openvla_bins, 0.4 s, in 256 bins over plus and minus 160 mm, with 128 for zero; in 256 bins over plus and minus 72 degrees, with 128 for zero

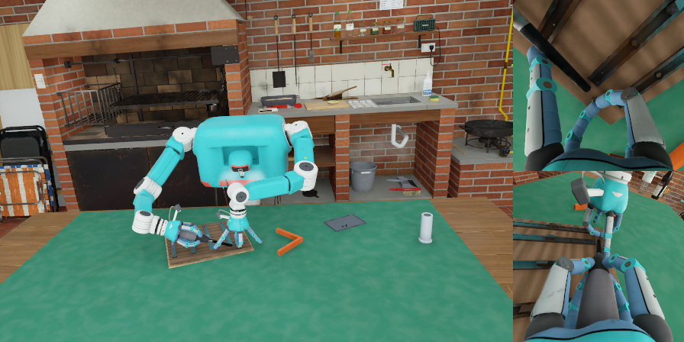R -220 251 1484, 95 29 13, -13 75 -65, 22, tips 0 -17 123, 16 0 123, 0 19 122, -19 0 123. L -71 286 1502, -2 95 31, -27 -31 91, 0, tips 0 5 111, 87 0 116, 0 -6 112, -88 0 115. Base. Camera 1543, -7 -94 -33

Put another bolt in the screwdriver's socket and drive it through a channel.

128 128 128 128 128 128 15 128 128 128 128 128 129 128 128 128 128 128 128 128 132 129 128 128 128 0 128 128 128 128 128 128 128 128 128 128 128 128 128 128 128
